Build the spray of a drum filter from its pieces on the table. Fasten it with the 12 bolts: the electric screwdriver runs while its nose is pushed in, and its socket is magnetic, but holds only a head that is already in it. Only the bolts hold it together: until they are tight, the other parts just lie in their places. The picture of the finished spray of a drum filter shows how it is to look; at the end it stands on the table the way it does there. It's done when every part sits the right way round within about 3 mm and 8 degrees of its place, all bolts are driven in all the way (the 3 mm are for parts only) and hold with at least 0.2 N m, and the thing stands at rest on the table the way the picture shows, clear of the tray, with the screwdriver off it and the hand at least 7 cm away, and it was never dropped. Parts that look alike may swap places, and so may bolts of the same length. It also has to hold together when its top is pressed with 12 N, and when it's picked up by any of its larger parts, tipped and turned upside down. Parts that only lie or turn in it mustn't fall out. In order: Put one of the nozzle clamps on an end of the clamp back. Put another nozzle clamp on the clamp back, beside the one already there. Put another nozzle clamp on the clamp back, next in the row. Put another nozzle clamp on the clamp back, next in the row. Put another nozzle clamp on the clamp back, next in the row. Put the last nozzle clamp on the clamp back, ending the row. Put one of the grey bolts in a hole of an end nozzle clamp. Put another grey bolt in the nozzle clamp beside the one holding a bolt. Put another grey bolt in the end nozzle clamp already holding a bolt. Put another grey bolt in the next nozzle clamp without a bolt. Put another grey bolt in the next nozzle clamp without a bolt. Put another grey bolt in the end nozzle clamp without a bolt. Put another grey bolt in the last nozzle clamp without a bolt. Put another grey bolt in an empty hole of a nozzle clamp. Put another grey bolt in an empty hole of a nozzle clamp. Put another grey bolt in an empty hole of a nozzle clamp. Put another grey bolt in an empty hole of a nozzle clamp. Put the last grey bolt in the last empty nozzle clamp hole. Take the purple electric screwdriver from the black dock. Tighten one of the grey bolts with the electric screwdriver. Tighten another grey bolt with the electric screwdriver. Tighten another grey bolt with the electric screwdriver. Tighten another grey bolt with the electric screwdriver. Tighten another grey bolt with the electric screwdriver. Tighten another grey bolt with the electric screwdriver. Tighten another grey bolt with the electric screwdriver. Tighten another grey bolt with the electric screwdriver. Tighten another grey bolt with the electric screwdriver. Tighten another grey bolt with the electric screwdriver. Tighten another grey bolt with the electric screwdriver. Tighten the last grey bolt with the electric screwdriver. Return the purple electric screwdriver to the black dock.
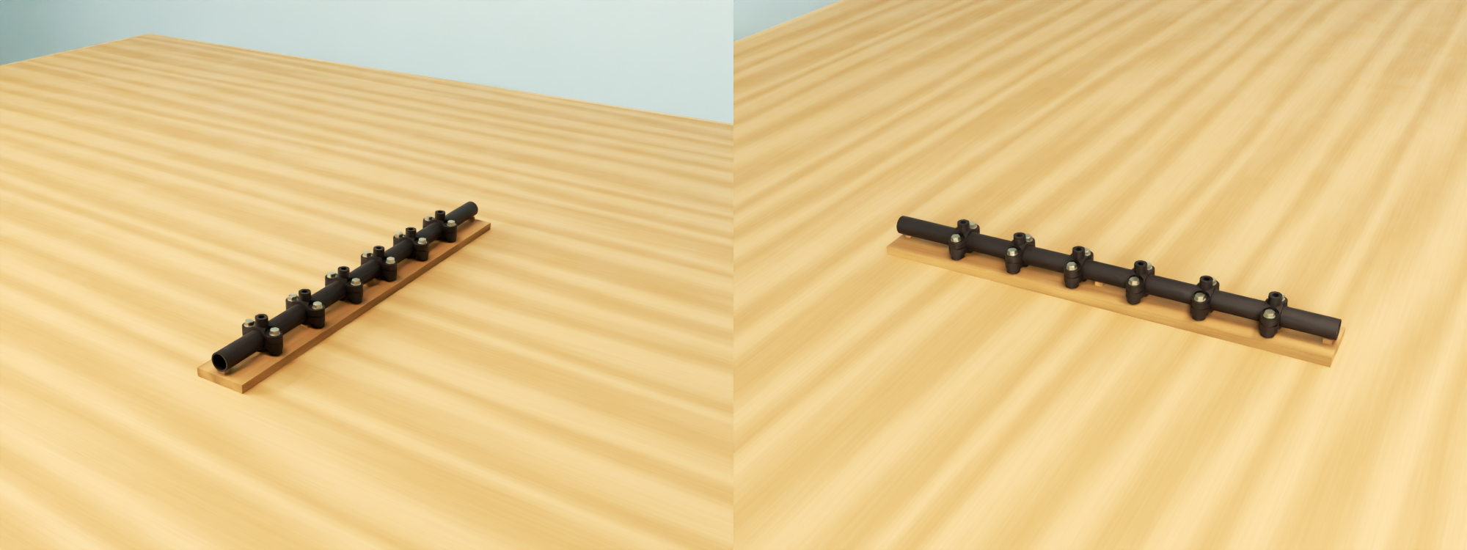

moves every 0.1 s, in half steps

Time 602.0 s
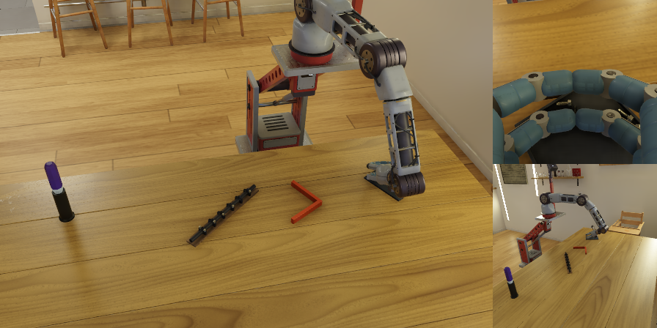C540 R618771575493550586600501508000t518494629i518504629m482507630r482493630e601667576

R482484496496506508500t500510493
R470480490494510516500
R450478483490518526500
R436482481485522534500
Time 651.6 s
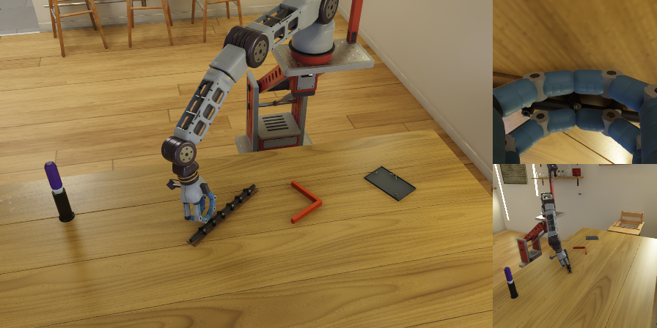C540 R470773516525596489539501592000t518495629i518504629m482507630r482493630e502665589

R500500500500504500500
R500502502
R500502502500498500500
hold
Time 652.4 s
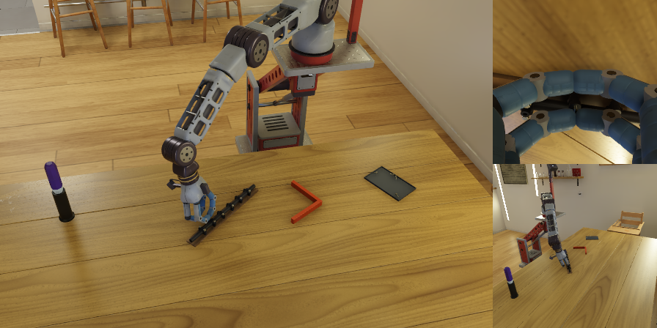C540 R470773516525596489540501592000t518495629i518504629m482507630r482493630e502664589

hold
hold
hold
hold
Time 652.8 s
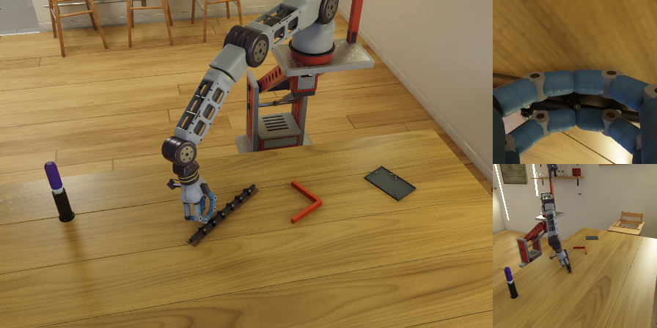C540 R470773516524596489540501591000t518495629i518504629m482507630r482493630e502664589

hold
hold
hold
hold
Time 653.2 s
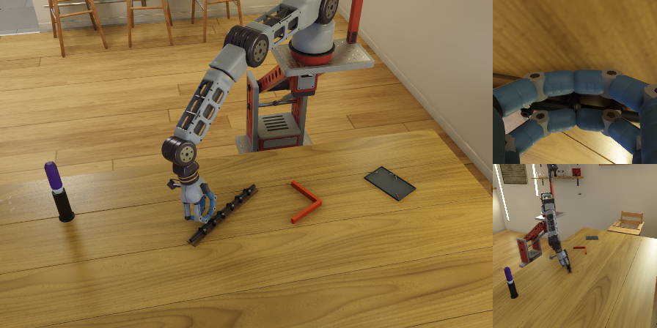C540 R470773516524596489540501591000t518495629i518504629m482507630r482493630e502664589

hold
hold
R500500498
hold
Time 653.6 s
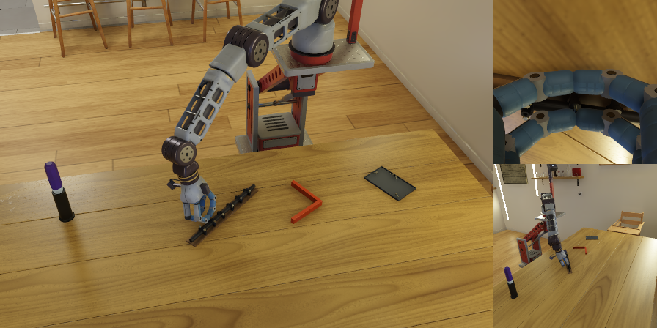C540 R470773516524596489540501591000t518495629i518504629m482507630r482493630e502664589

R500500500500506502500
Ri500479483r500523482
R502500500500498500500
hold
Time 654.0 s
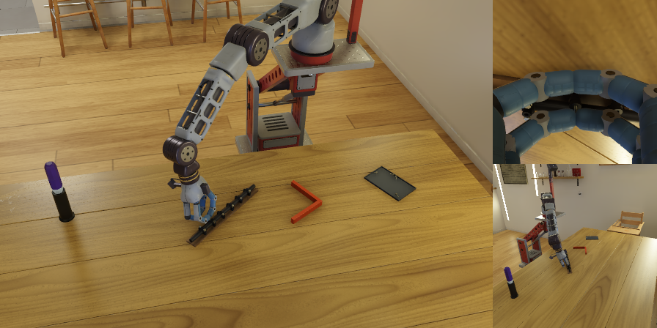C540 R470773516524596488542501591000t518495629i518504629m482507630r482494630e502663589

R500502500500502500500t500514490m500477482
hold
R500500500500498500500
R500500500
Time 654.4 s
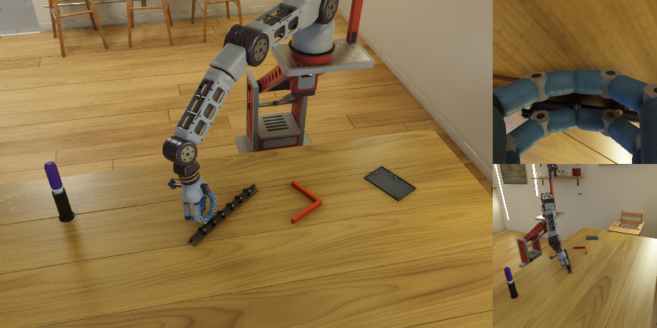C540 R470773516524596488542501591000t518496629i518504630m482507630r482494630e502664589

hold
R500502500500502500500
hold
R500502500
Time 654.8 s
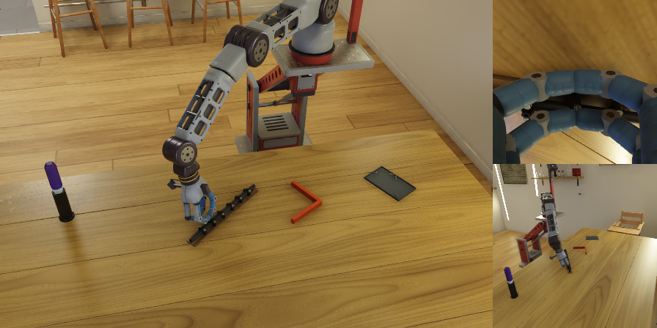C540 R470773516524596488542501591000t518496629i518504630m482507630r482494630e502664589

R500502500
hold
R500502500
R498502500
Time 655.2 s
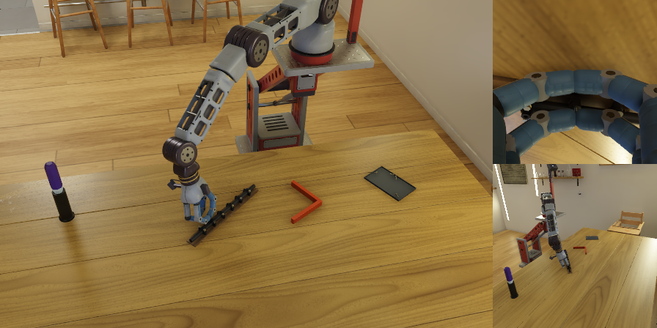C540 R470774516524596488542501591000t518496629i518504630m482507630r482494630e502664589

hold
hold
hold
hold
